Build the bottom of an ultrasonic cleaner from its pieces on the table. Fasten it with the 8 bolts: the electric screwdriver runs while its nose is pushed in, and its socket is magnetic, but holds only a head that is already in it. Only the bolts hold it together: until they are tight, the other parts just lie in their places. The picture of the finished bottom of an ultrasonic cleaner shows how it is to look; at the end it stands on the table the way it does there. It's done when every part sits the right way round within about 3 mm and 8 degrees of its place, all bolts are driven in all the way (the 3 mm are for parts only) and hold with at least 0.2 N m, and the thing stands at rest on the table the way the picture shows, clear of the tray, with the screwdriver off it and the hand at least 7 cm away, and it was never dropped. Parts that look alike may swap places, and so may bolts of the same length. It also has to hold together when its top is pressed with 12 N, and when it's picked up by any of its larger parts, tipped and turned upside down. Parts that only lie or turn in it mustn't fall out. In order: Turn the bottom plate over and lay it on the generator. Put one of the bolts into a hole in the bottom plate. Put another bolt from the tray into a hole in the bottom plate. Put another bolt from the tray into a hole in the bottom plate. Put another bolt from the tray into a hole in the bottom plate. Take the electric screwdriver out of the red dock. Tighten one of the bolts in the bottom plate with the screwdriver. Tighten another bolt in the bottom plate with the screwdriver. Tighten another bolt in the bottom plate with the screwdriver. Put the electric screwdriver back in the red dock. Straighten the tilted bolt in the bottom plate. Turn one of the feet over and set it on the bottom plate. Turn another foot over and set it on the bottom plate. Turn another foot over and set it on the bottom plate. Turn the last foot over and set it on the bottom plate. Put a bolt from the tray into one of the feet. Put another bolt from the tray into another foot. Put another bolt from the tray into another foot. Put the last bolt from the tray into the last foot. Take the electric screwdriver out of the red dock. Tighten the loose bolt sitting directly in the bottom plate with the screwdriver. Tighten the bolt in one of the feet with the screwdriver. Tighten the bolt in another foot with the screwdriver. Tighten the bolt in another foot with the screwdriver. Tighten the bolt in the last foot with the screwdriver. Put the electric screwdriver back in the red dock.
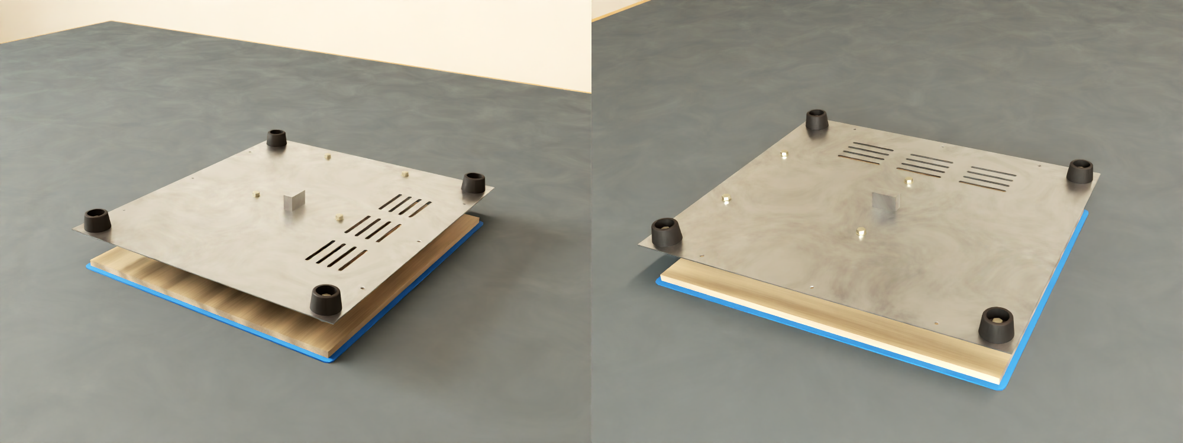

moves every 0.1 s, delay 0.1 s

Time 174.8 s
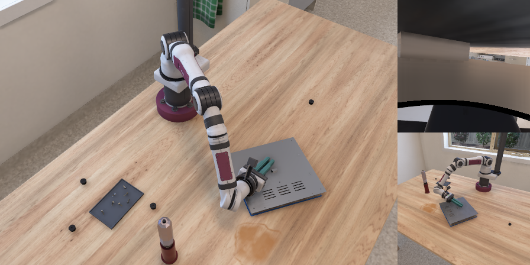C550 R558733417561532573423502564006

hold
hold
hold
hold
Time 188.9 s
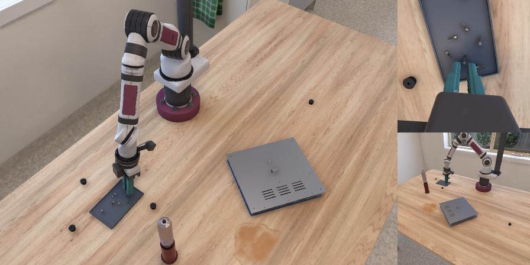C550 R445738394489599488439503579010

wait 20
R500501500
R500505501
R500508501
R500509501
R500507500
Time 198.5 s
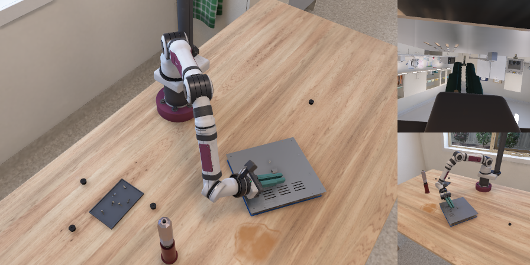C550 R564729399588533533465500594006

hold
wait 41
R500501500
R500502501
R500503501
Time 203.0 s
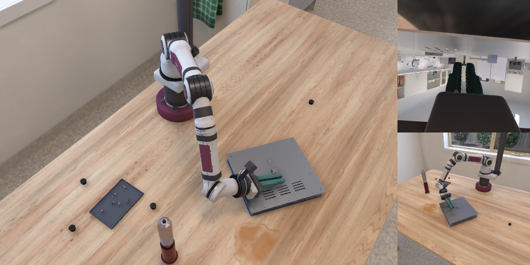C550 R564730399588534533465500594006

R500503501
R500503500
R500503500
hold
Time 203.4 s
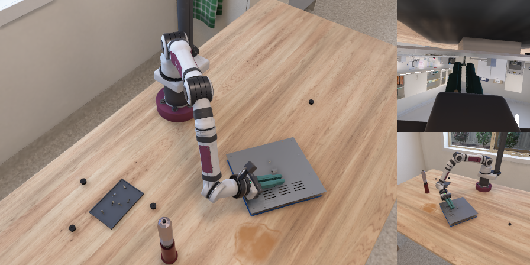C550 R564731399588533533465500594006

R500502500
R500502500
R500502500
R500502500
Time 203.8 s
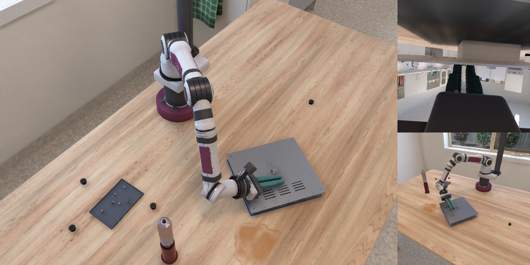C550 R564732399588533533465500594006

R500502500
R500502500
R499502500
R499503500
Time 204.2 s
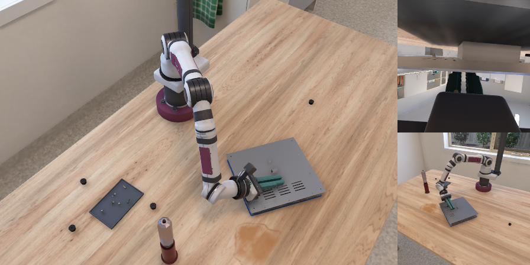C550 R564732399588533533465500594006

hold
hold
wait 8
R500503500499500500515
R500503500499500500507
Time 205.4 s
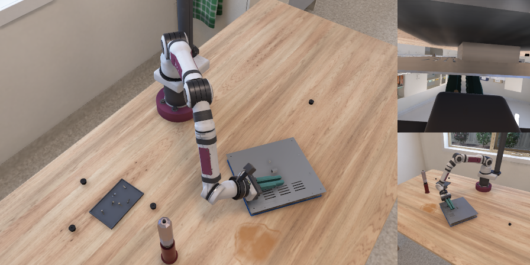C550 R564732399589533533465500594006

hold
hold
hold
hold
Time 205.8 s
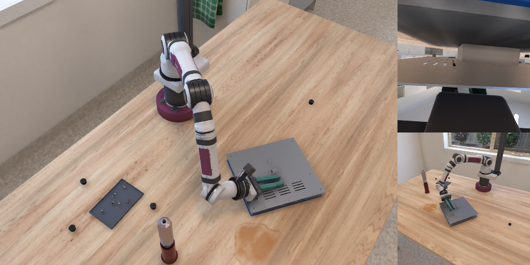C550 R564733399589533533465501594013

hold
hold
hold
hold
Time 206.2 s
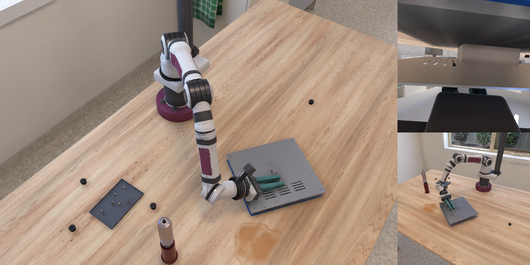C550 R564733399589533533465501594013

hold
hold
hold
hold
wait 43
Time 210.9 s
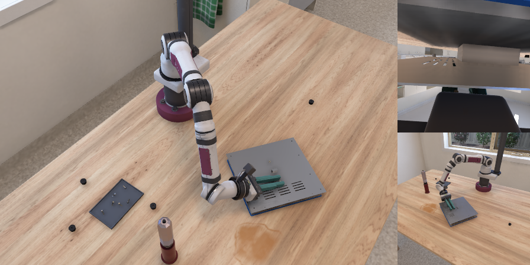C550 R564733399589533533465501594013

hold
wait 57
R498496500500500501500
R495489500499500502500
R484486498497499505500
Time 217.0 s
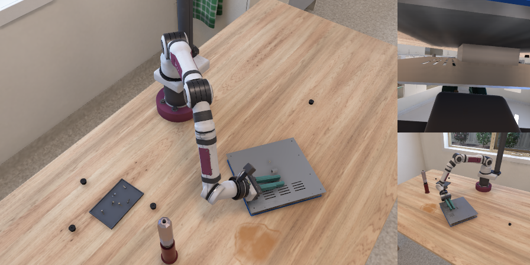C550 R564733399588533533465501594013

R470488497495498508500
R457491497493497511500
R451493497493496513500
R448495498492496514500
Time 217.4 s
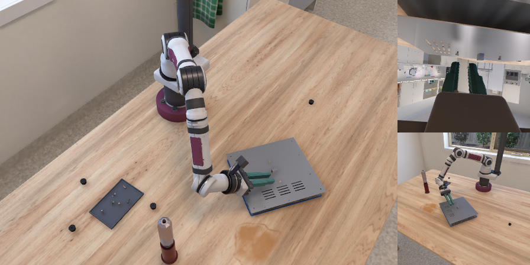C550 R553728398584544531464503593013

R447498499492496514500
R447500499492496514500
R447502497492495514500
R446503496492495515500
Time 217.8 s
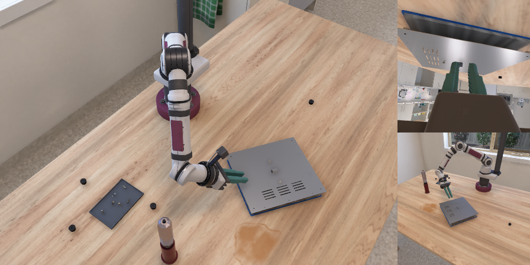C550 R532726398573563529459506591013

R446503496492496515500
R445503497491496515500
R445504496491496515500
R444505496491496516500
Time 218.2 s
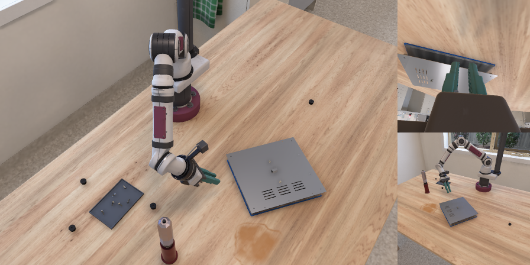C550 R510727397557579523453509588013

R444506496492496516500
R445506496492496516500
R446506495491496515500
R446506496491496515500
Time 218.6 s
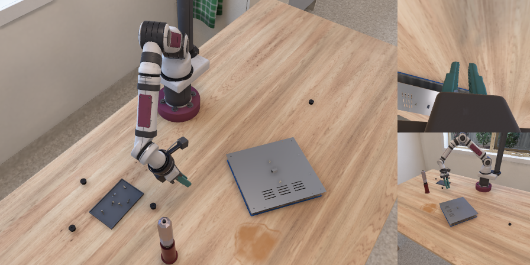C550 R488729396539591515447508584013

R444506496491496516500
R444505497492497516500
R445504497492497516500
R446504497491496516500
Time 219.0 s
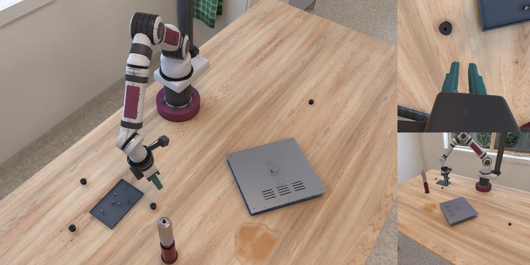C550 R466731395519598505441507581013

R445505496491496516500
R448506495492496514500
R454507495492496513500
R466510496494497510500
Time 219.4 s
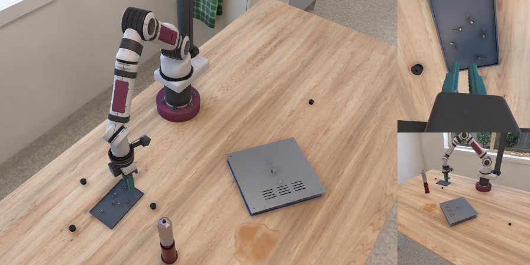C550 R444734394500600494436504577013

R482513498496498506500
R493511499
R498506500
R499502500500500501500
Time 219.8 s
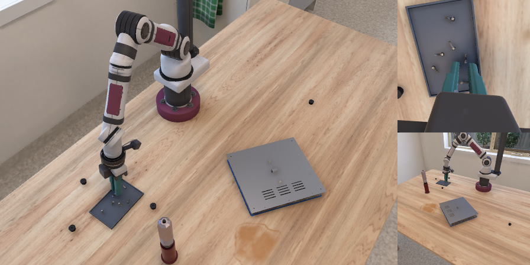C550 R435738393491599488433503574013

hold
R500500500
hold
hold
